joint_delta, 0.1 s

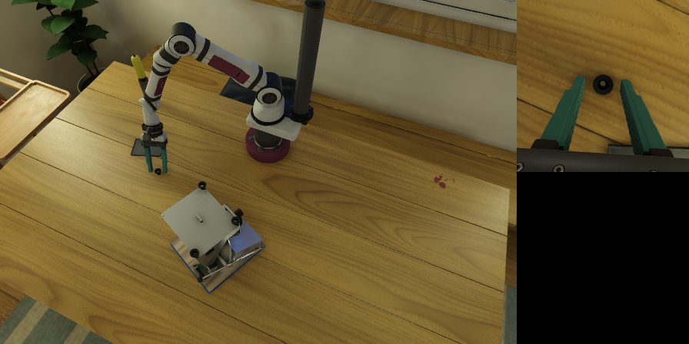R joints 64 46 107 42 41 40, 279 -312 23, 44 16 -89, 33 -94 0, 42. Camera 768 315 1054, -51 -23 -83, -41 91 -1

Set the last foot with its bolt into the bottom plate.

R500500500500500500460
